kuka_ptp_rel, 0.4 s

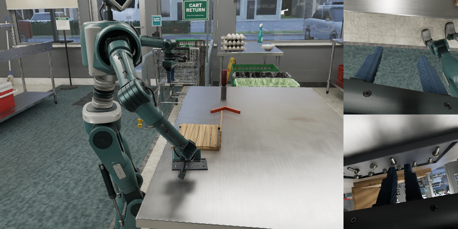R joints 7 71 -59 88 150 -40 55, 300 -300 18, 20 78 -60, -97 25 0, 13. L joints 72 76 -80 119 83 -85 13, 373 336 230, 0 0 -100, -50 -86 1, 56. Torso joints 476. Base. Camera -9 -1483 631, 19 93 -32, 98 -21 -2

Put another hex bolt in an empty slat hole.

R: PTP_REL {A1 0.33, A2 -0.31, A3 -0.03, A4 -0.58, A5 -0.35, A6 -0.72, A7 -0.08}
R: GRIP(0.0)
